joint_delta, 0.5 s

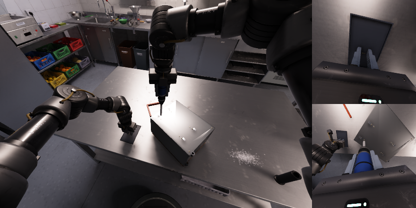R joints 118 0 -114 83 -70 30 -8, 547 -30 1150, 1 0 -100, 0 -100 0, 37. L joints 77 12 -126 68 -50 2 -49, 553 181 776, 0 0 -100, -34 -94 0, 18. Torso joints 827. Base. Camera 131 0 1523, 68 0 -73, -1 -100 0

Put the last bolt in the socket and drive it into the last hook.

R501500501501499501501464 L505505509512491495522501 B500500500
